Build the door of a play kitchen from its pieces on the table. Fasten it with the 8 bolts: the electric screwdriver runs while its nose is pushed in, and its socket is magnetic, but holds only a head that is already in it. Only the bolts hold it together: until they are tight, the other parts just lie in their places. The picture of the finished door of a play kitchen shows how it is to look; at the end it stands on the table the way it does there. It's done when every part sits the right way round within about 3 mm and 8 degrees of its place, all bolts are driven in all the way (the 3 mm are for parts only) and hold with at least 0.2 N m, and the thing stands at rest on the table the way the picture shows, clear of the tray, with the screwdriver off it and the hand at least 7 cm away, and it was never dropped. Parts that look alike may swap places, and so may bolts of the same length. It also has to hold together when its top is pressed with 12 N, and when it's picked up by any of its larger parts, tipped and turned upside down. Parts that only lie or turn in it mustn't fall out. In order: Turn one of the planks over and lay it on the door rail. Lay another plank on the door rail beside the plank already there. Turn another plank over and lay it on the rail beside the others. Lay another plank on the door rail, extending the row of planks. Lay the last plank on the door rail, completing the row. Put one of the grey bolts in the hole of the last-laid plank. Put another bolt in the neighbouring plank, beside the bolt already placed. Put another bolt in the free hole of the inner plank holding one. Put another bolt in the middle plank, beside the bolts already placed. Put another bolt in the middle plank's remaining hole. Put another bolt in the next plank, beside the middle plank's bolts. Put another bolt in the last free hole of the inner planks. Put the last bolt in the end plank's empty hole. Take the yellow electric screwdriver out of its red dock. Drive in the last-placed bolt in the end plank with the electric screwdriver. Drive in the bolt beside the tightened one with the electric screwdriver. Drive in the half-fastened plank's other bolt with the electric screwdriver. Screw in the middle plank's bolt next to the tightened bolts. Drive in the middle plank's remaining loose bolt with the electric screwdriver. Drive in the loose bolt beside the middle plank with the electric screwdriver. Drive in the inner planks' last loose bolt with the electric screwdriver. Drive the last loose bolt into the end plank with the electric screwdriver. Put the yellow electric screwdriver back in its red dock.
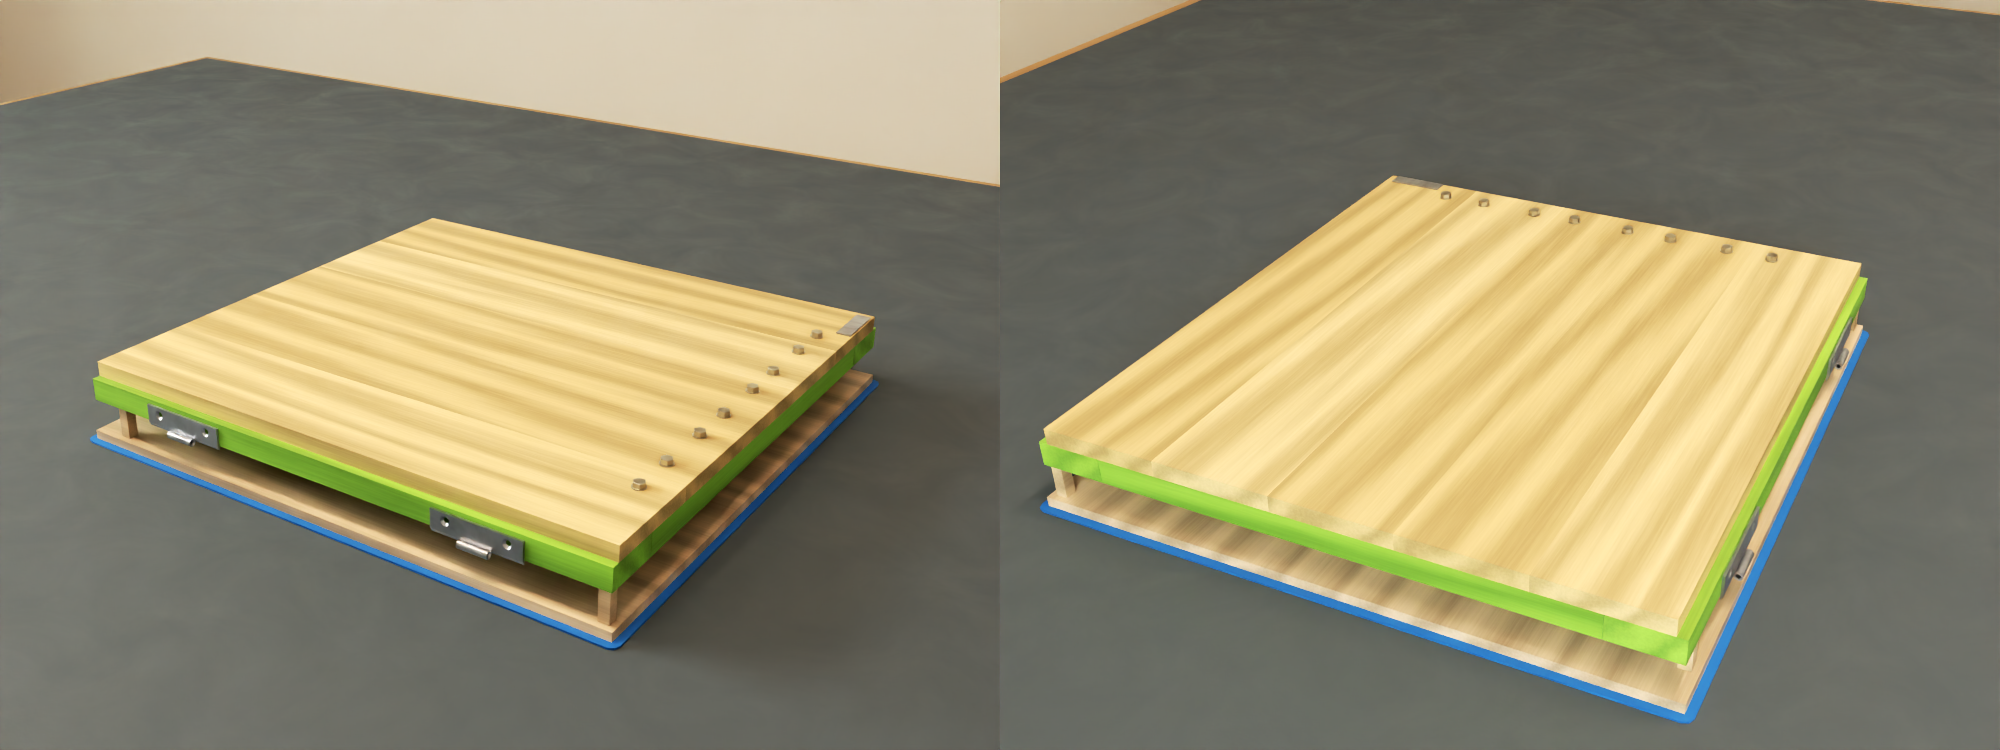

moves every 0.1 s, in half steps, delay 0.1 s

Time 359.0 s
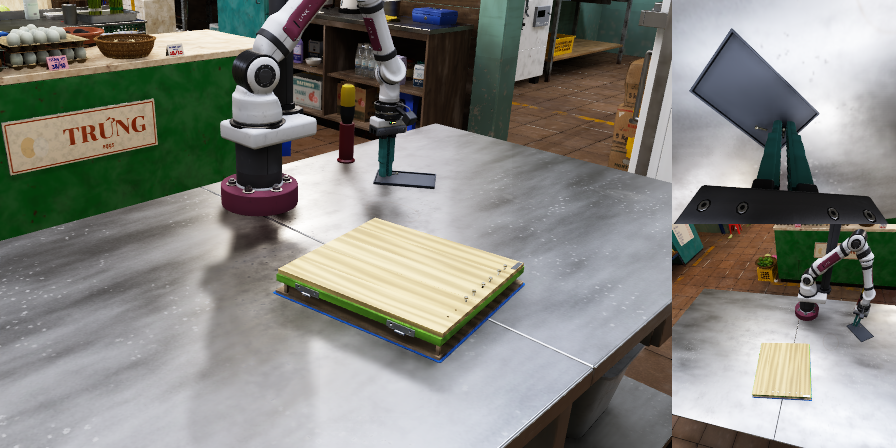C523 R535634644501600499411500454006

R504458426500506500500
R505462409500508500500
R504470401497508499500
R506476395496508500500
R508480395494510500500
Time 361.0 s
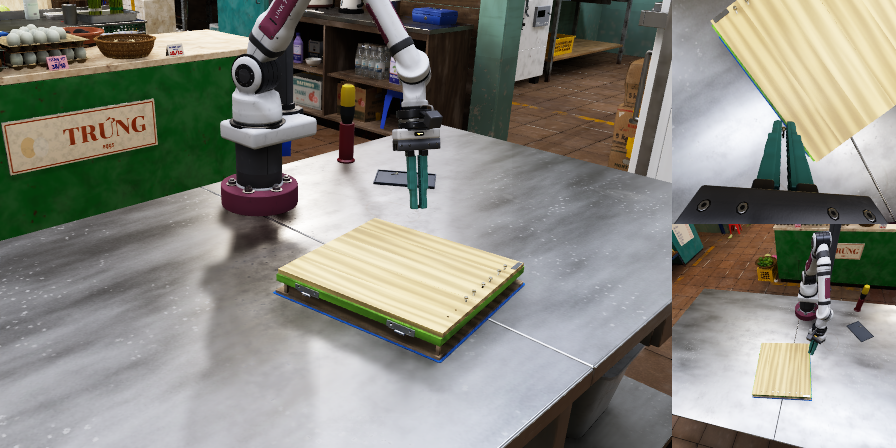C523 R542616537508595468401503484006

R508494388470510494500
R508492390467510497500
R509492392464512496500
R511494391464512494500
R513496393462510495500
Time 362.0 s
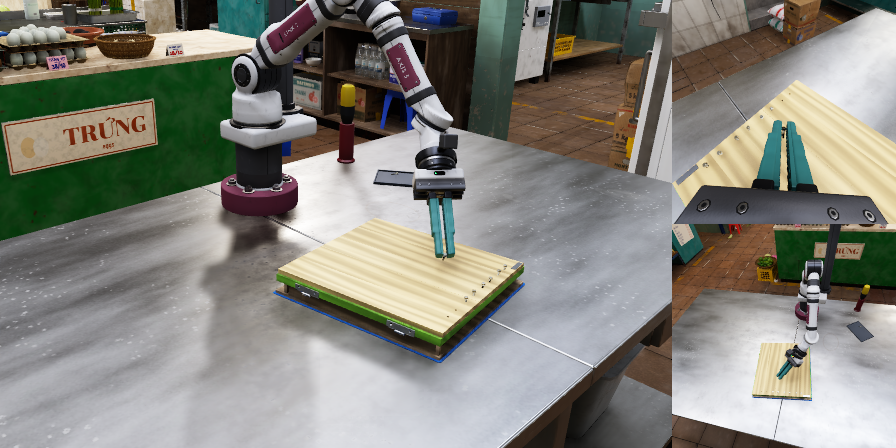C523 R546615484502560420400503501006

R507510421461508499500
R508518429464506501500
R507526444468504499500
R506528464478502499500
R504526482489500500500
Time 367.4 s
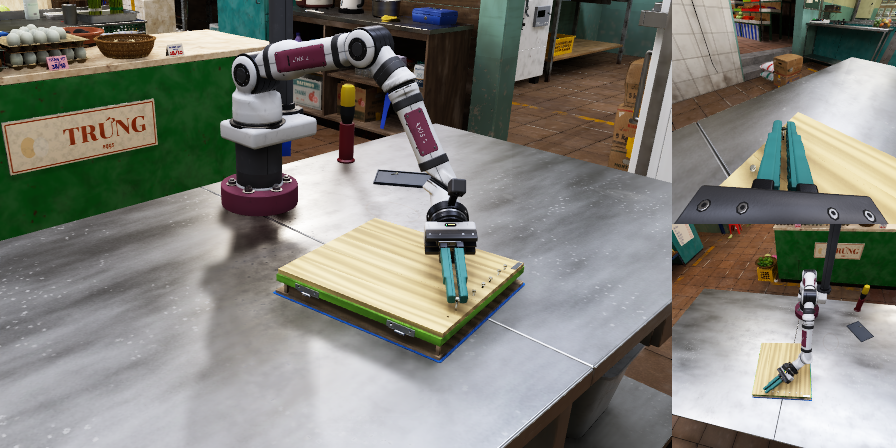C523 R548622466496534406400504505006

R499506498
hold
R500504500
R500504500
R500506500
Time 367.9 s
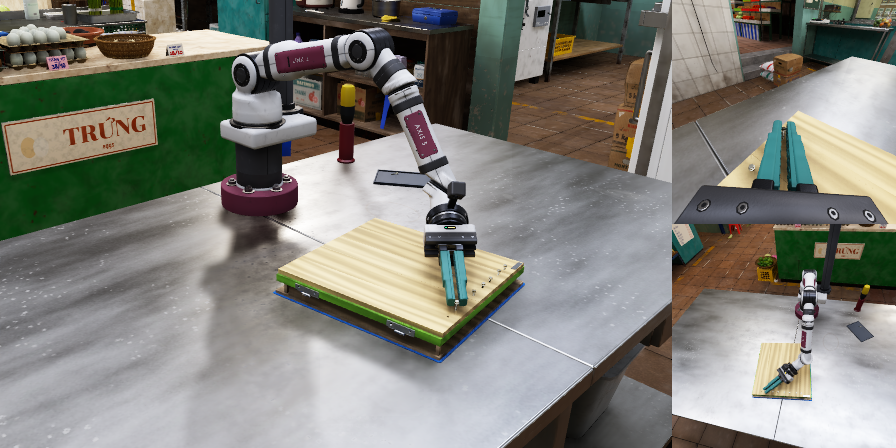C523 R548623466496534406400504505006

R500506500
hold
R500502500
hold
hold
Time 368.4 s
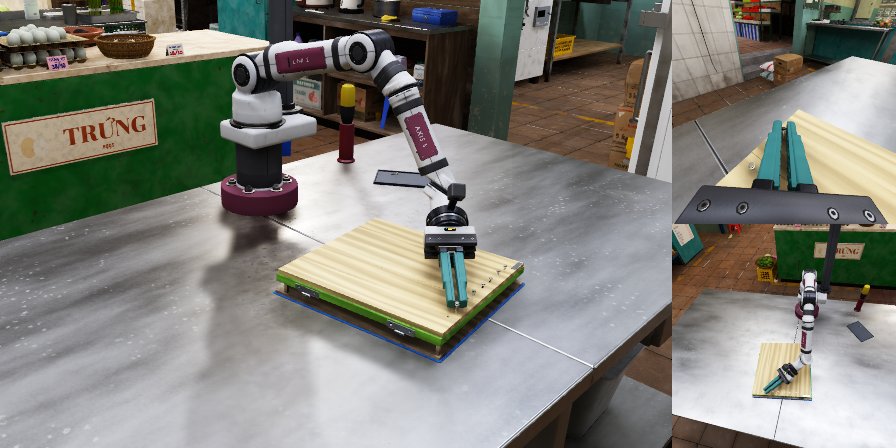C523 R548624466496534406400504506006

R500502500500500500515
R500502500500500500507
hold
hold
hold
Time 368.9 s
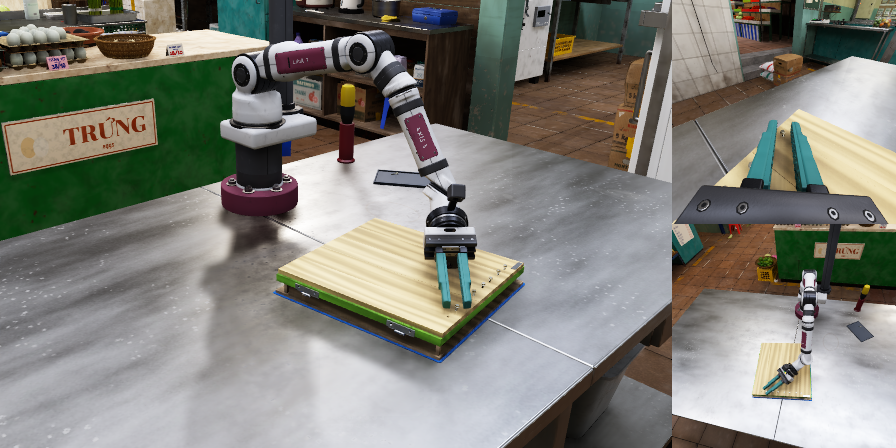C523 R548624466496534406400504506013

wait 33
R501498502
R499486509503498501500
R499472520503496503500
R500468547507490508500
R500470575511484513500
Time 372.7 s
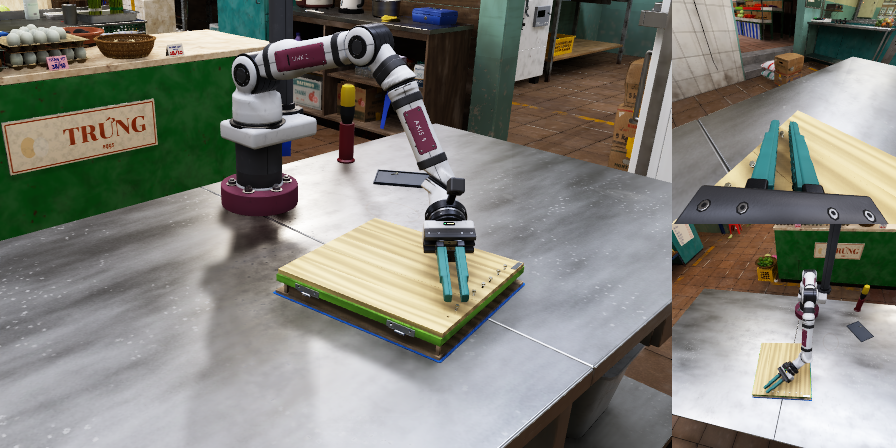C523 R548620469498535406400503503013

R496474598514478516500
R493482607516476515500
R494490611517476517500
R496494610518476519500
R499498611518476519500
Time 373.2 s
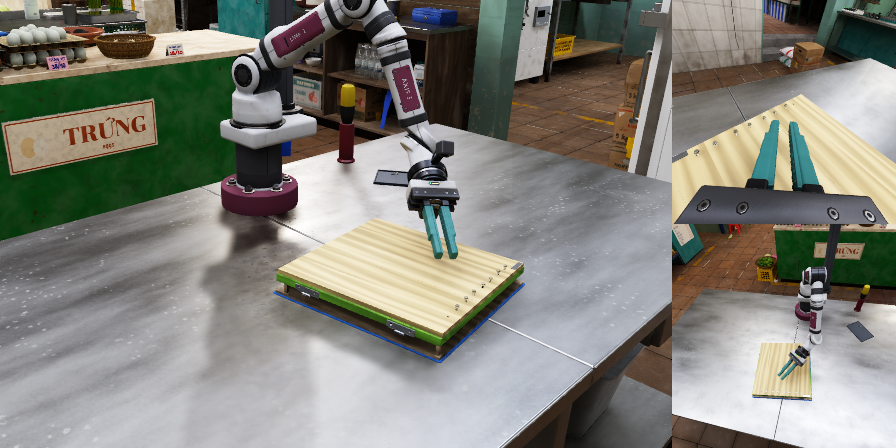C523 R546615496511547413402490482013

R499500611518476519500
R497502612518476519500
R497502612520474518500
R497502612520474518500
R497502614520474518500
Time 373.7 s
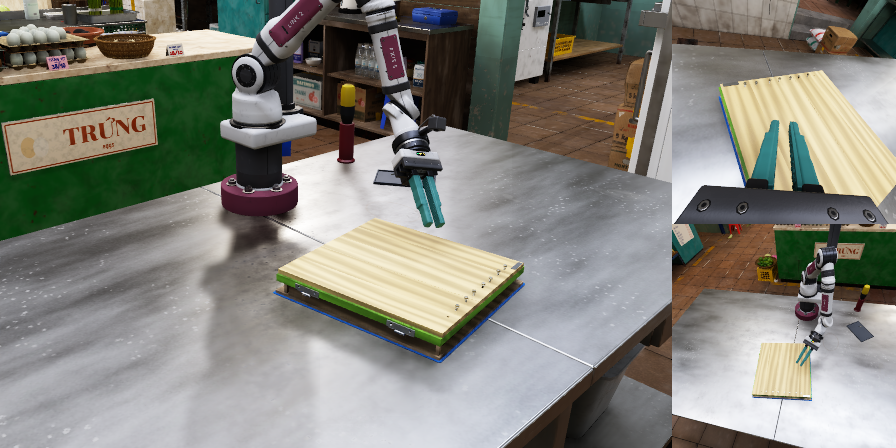C523 R546615525521562425411480459013

R498504616518474519500
R498504616518474519500
R497504614520474518500
R496504610520474518500
R497504612520474518500
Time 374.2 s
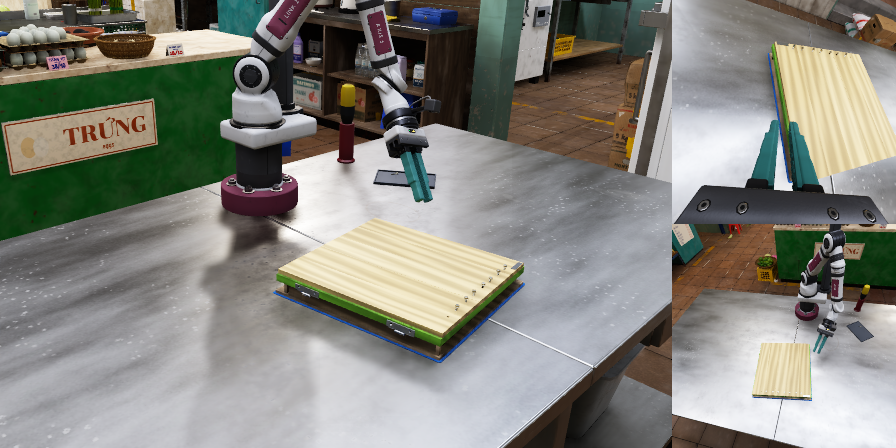C523 R545615554526576440427475436013

R499506613520474518500
R500508615520474518500
R498508616520474518500
R496510617520474518500
R496512617520474518500
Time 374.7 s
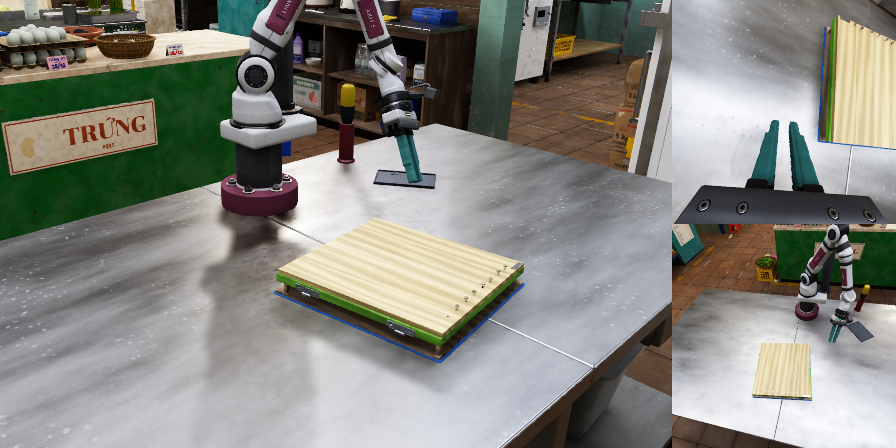C523 R544616584525587458448475419013

R498514616521474518500
R499514613521474518500
R501518611520474518500
R499520611520474518500
R497522612520474518500
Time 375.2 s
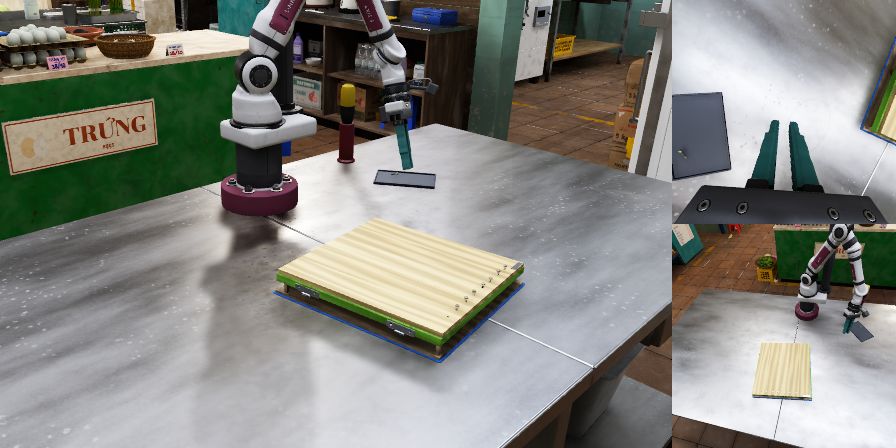C523 R544620613518595476471482406013

R497522612521474518500
R497524612521474518500
R498528610520474518500
R498538599519476516500
R499546584518480513500
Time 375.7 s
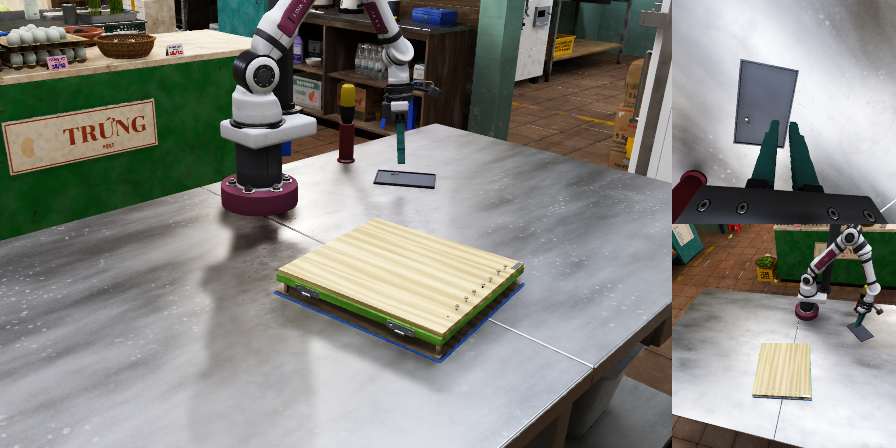C523 R543626640506600493495493400013

R499544556512488508500
R501536532508494504500
R501522515
hold
R500502500
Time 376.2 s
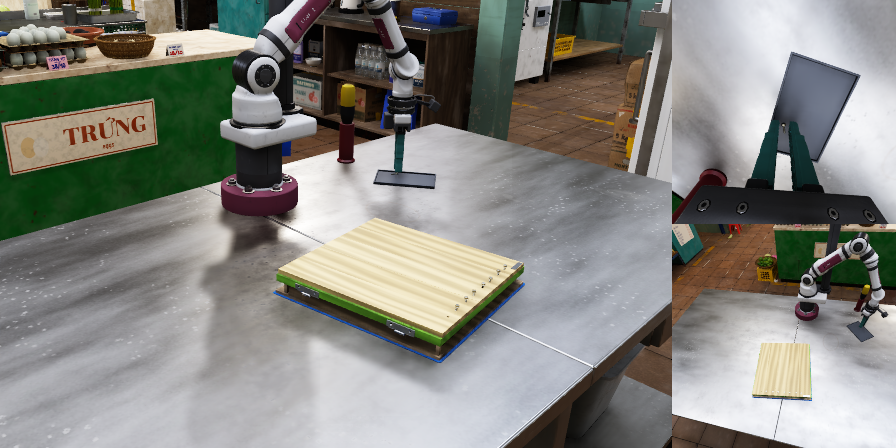C523 R543634651501600500503500400013

hold
hold
hold
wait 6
R498504501501500502500
R498506501501502502500
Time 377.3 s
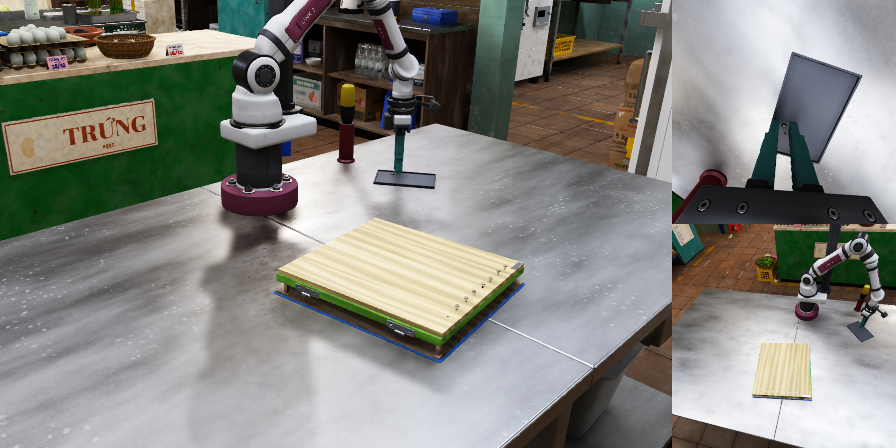C523 R543635651501600500503500400013

R500506500
R499504498
R499502496
R500500494
R502500493
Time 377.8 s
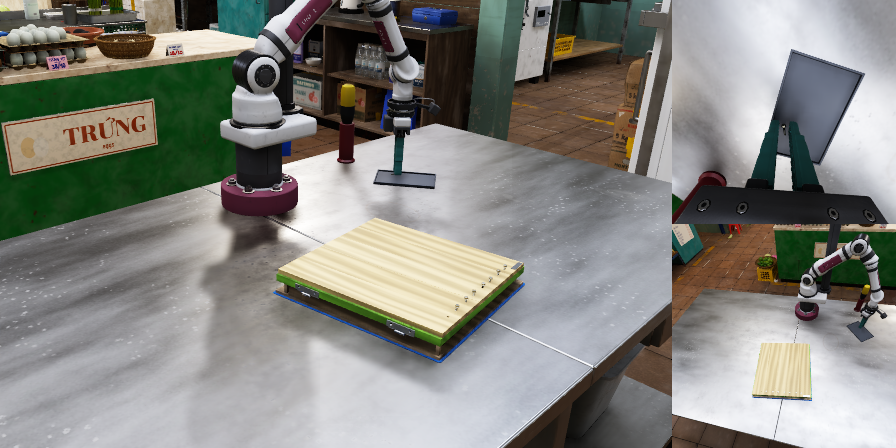C523 R543636650501600501502501400013

R501500491
R499500492
R500498494
R500496496
R500494500
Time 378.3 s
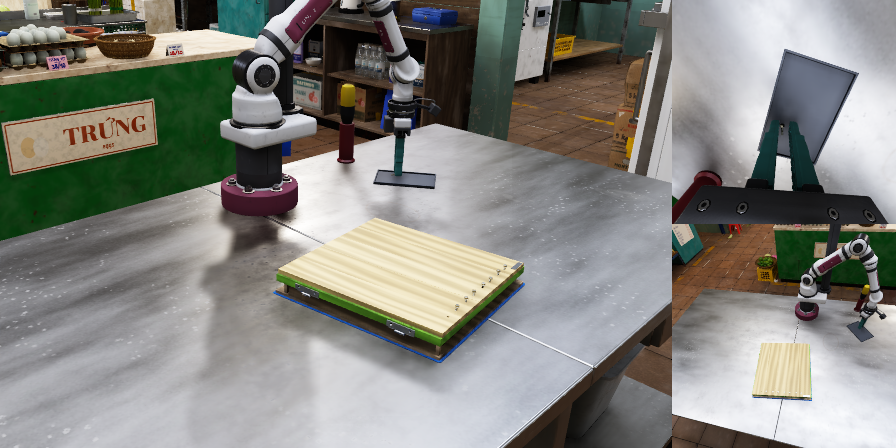C523 R543636648501600501502501400013

R501494504500502500500
R504496505500504500500
hold
hold
hold
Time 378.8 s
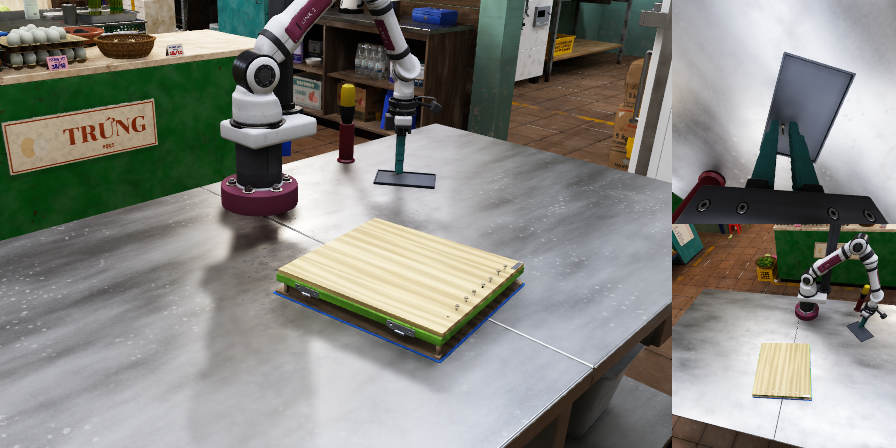C523 R543635649501600501500501400013

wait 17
R500502500500502500500
R499504503500504500500
R499506503
R499508503500504500500
R500508500
R500510500497502499500
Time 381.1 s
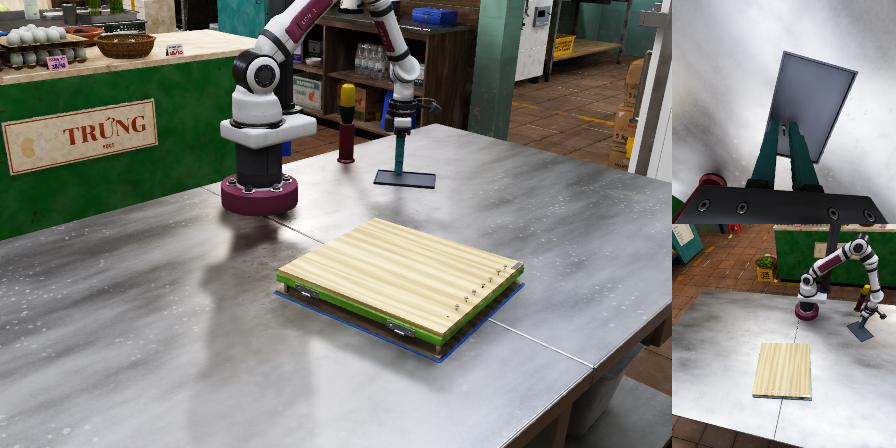C523 R543636649501600501497501400013

R500508500
R500504500500500500487
hold
hold
hold
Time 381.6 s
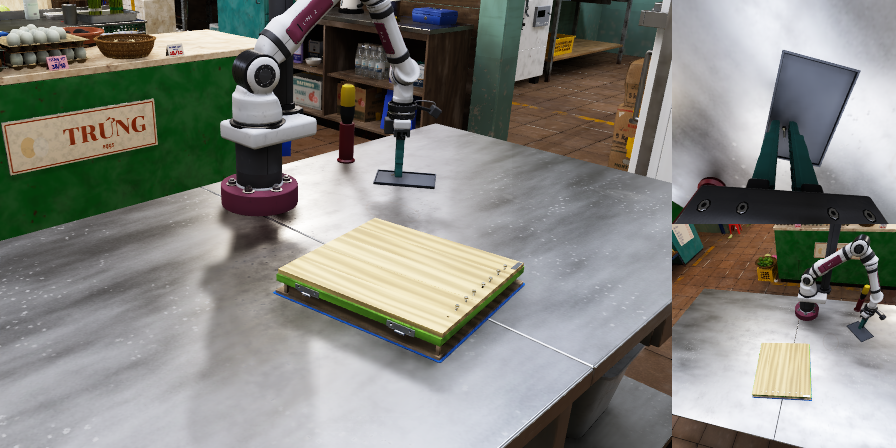C523 R543637649501600500497500400006

hold
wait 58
R500492496
R500478487500502500500
R501464468500508500500
R501456440500516500500
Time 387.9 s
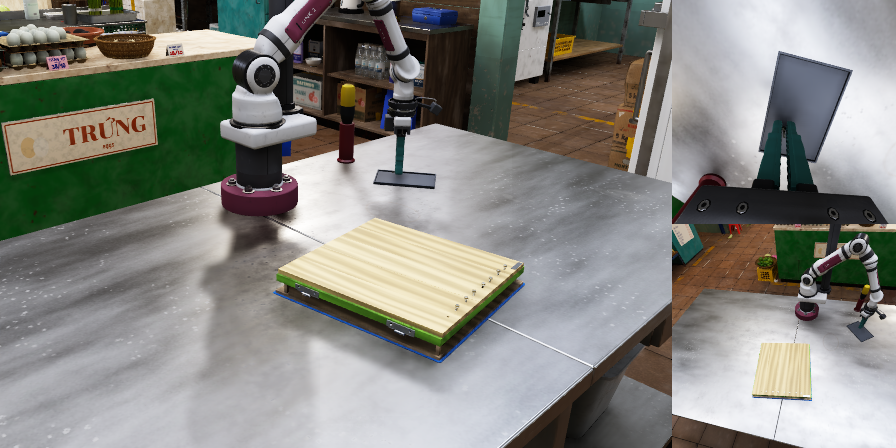C523 R543633646501600501494501400006

R503460416500522500500
R502468401500526500500
R503474392499526498500
R504478385499526498500
R504482383497528497500
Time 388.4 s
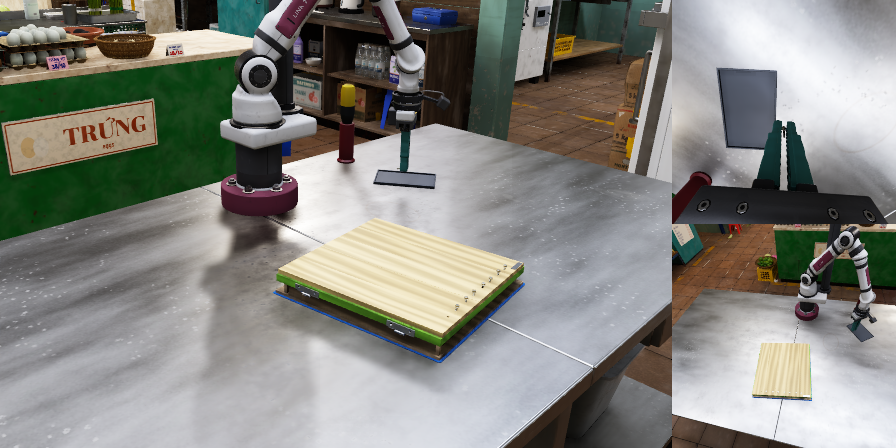C523 R544625621503600503473504404006

R503482386497530497500
R501484387496528495500
R501486387496528495500
R498488386495528493500
R497490384493528492500
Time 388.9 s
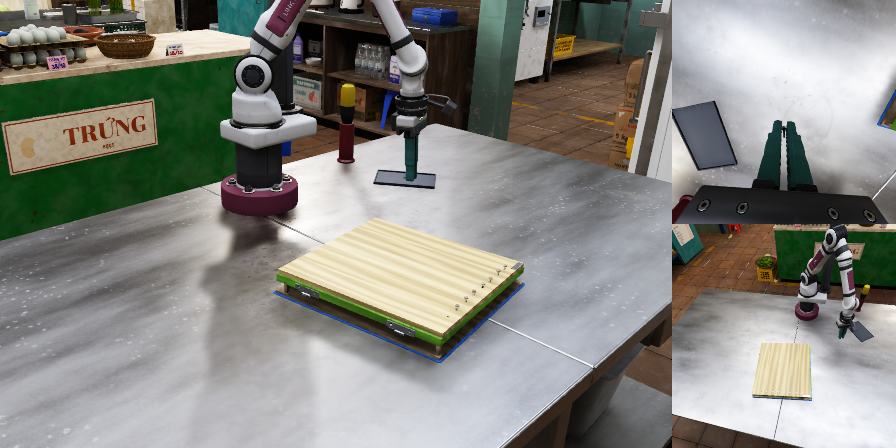C523 R545621592508600501450505414006

R497490384492530490500
R500488385492530490500
R501486382490530489500
R501488382488530490500
R499490383485530488500
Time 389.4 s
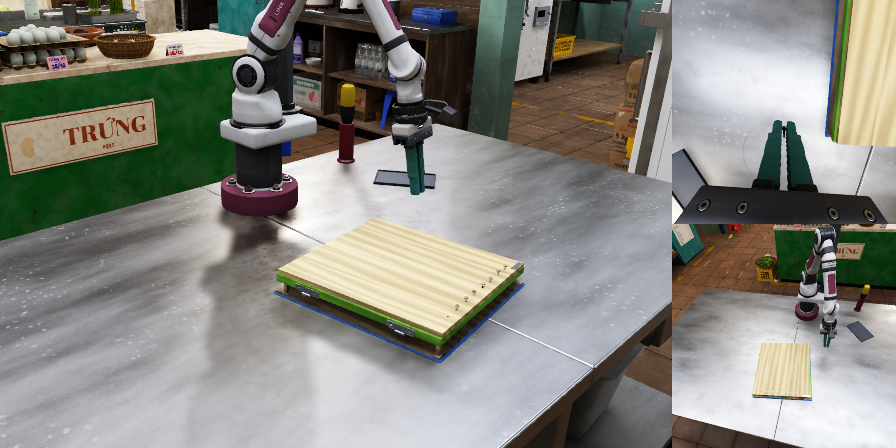C523 R545618562517598493430507429006

R500492385484530487500
R498494386482530487500
R496494384482530485500
R495492382480532486500
R496490384478532487500
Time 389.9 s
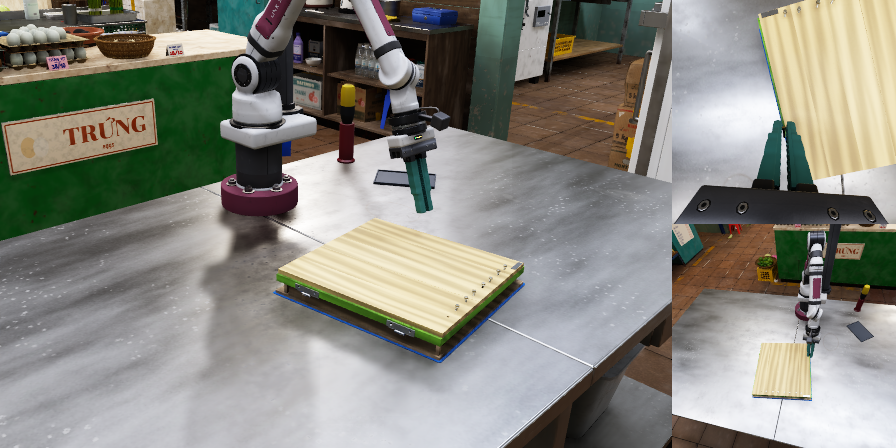C523 R544616533524594475414508449006

R498490390474530488500
R500492397472530487500
R501492404472528487500
R502492403472528489500
R503492405471528490500
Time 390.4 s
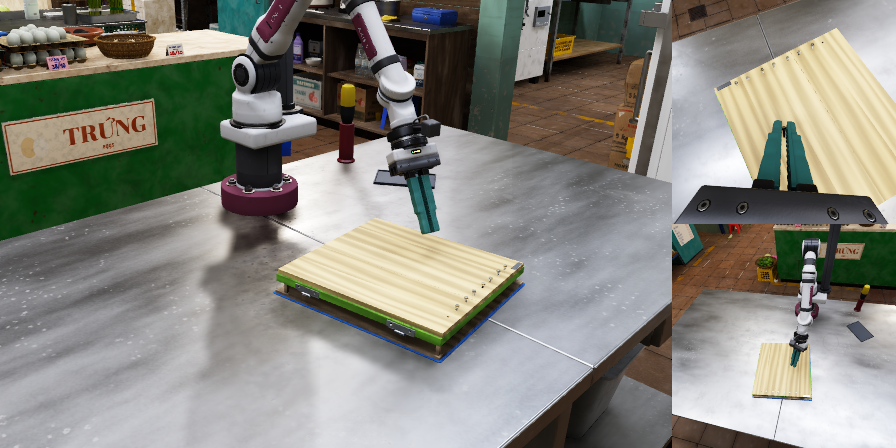C523 R543615508523583450405509471006

R506492406469528490500
R505492411467526491500
R502496414467526491500
R501500416466526494500
R500502419466524495500
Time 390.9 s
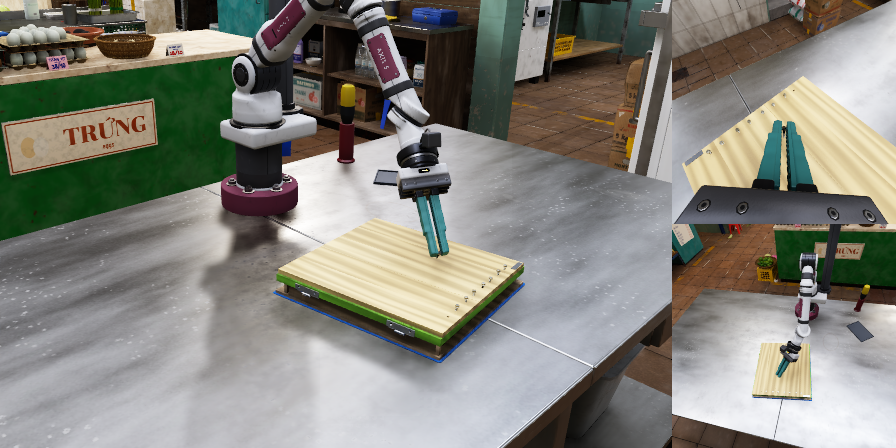C523 R544615485514565425401511491006

R499504422466524495500
R500506425465524498500
R502512431466522500500
R503520439468520499500
R502526452474516499500
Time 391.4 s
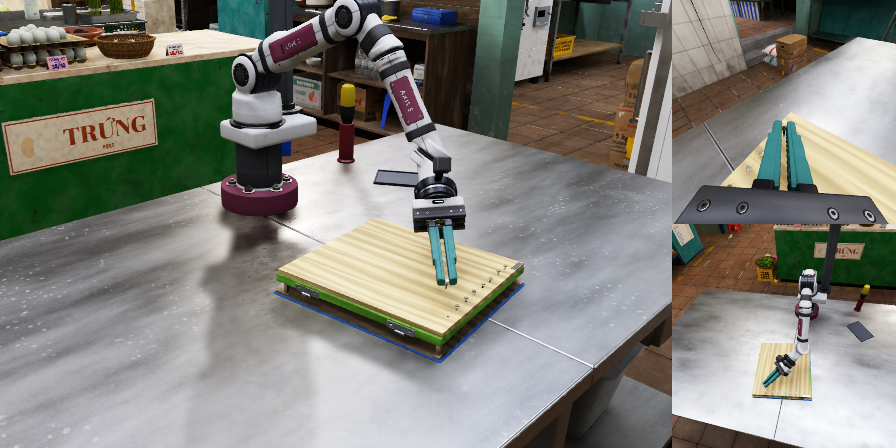C523 R544617466497542409401512508006

R500530472483510500500
R501524487492504501500
R500512496496502500500
hold
R500500500500500500500
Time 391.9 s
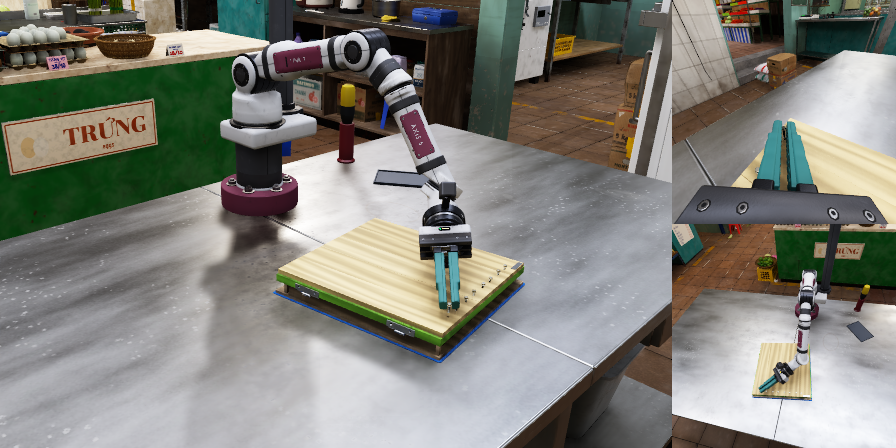C523 R544622462493534406402513512006

hold
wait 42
R500502500
R499508498
R499510496
R499508498
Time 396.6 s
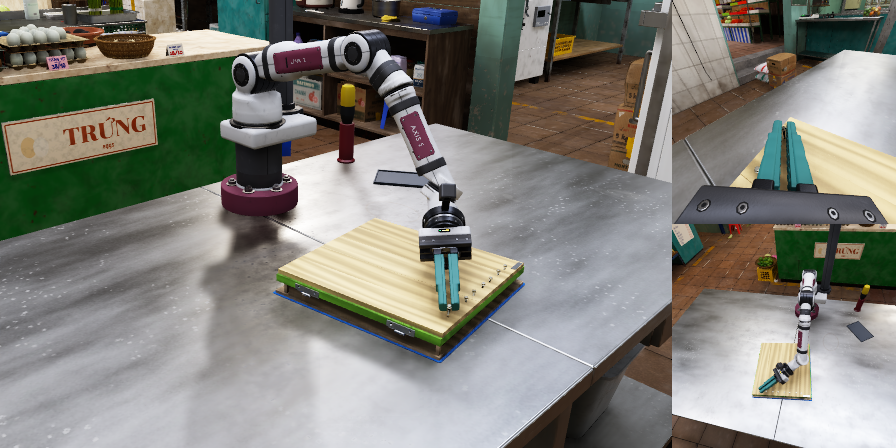C523 R544623461493534406402513512006

R500504500
R500504500
R500506500
R500510500
R500510500
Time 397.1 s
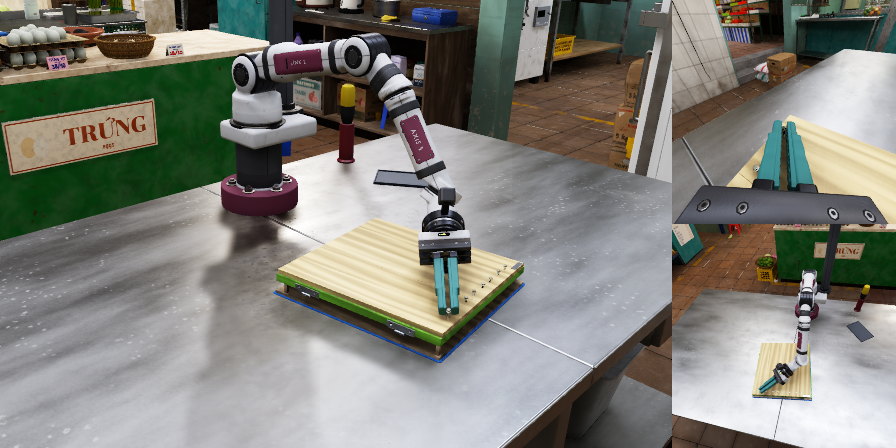C523 R544624461493534406402513512006

R500500500500500500500
hold
hold
hold
hold
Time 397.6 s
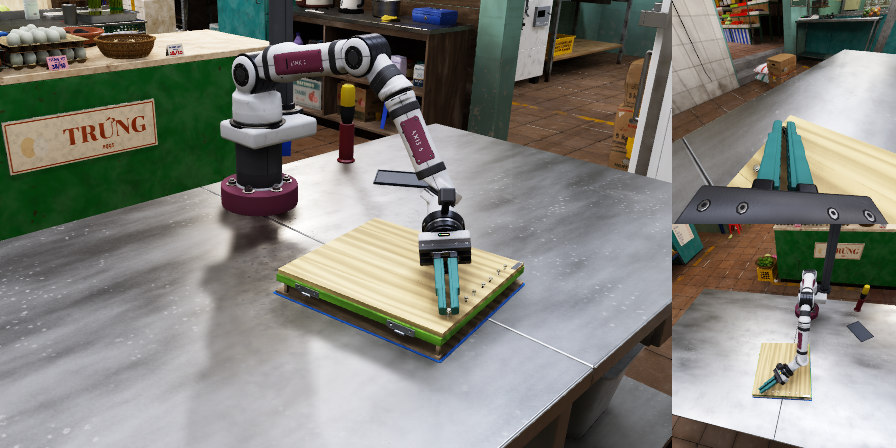C523 R544624461493534406402513512006

R500500500500500500515
R500500500500500500507
hold
hold
hold
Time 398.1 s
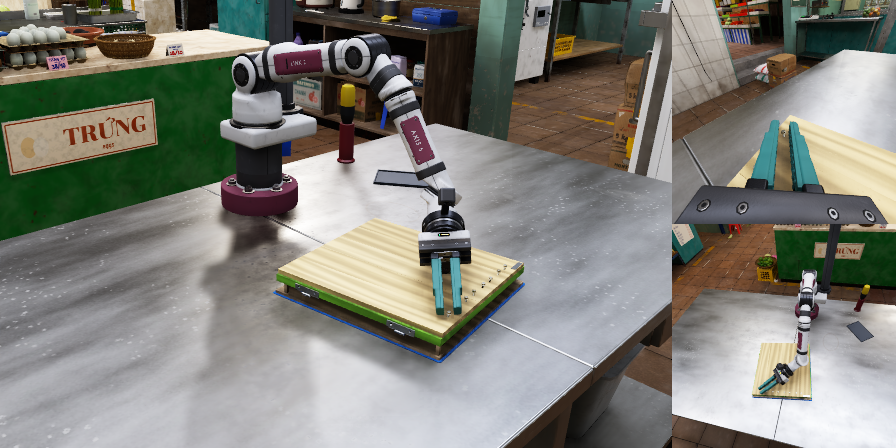C523 R544624461493534406402513512013

hold
hold
hold
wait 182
R501490504
R503474509500502496500
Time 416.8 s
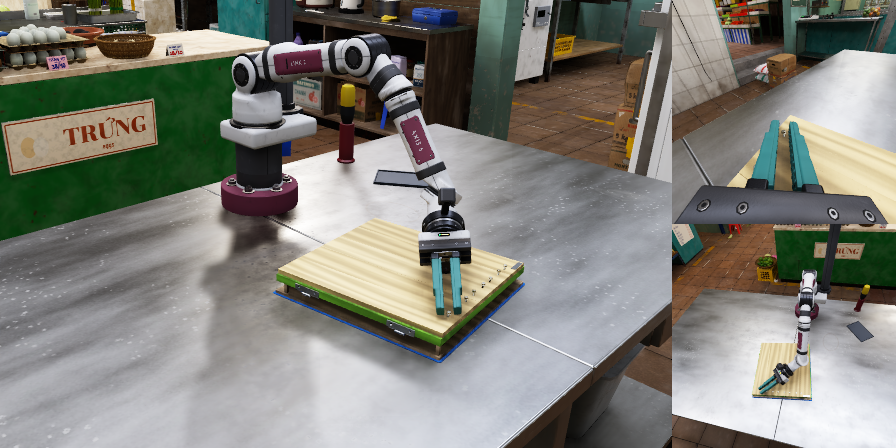C523 R544624461493534406402513512013

R512458527499504485500
R523450549497508474540
R530450570495512463540
R533454584495516457540
R534460592495518453530
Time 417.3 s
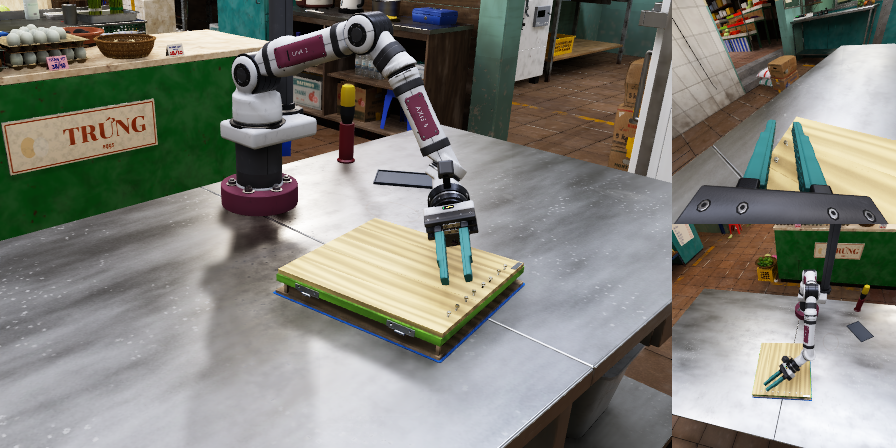C523 R549613473494533406407534517037

R532464597496518450500
R529468600496516450500
R527470603499516451500
R528474605499518451500
R526478605501518451500
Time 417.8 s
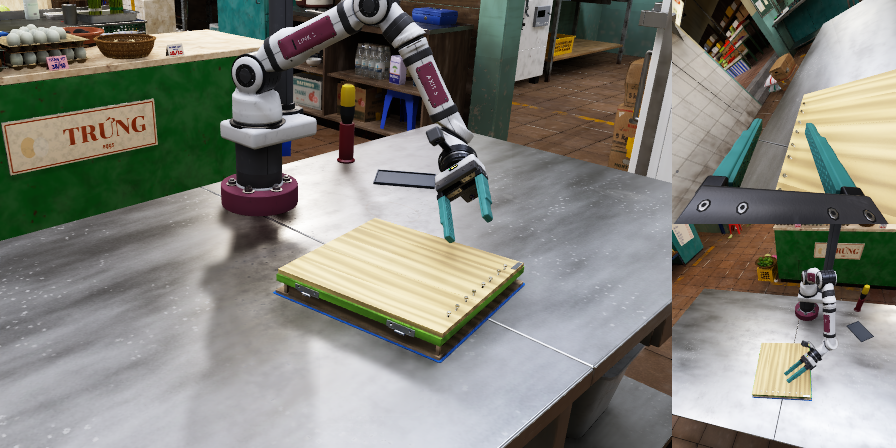C523 R557604499495533406434570528060

R520480606501518451500
R514480608503518452500
R512480607504518454500
R509480605504518454500
R507482604506520453500
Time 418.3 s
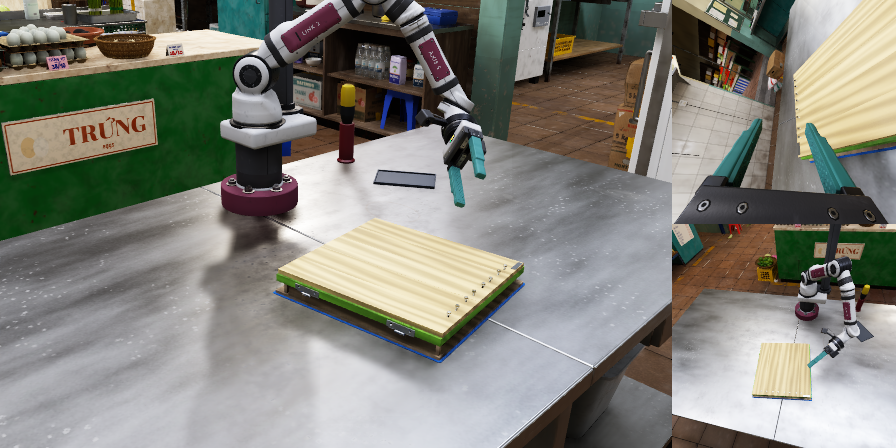C523 R561598527496536407474589536060

R503480606508520452500
R499480607509520454500
R494482609509520456500
R494482609509522456500
R495480608509522456500
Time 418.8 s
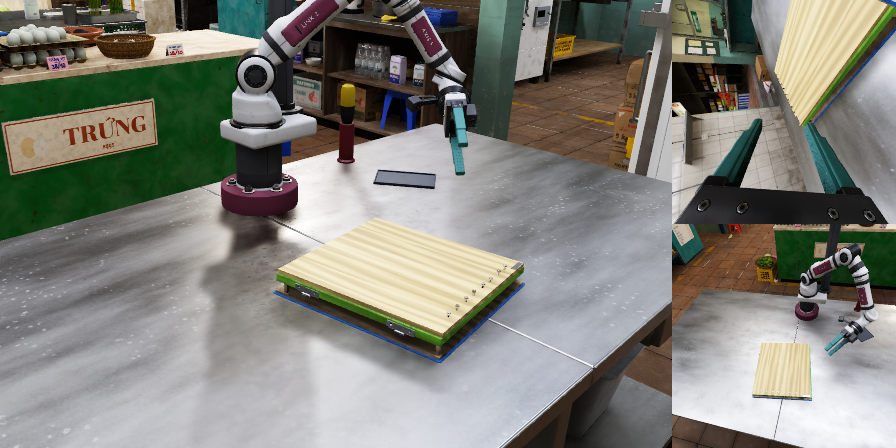C523 R561593555498544410518589542060

R493482607510522458500
R486486606513524459500
R480488608513524459500
R478486608513524461500
R476486607516526462500
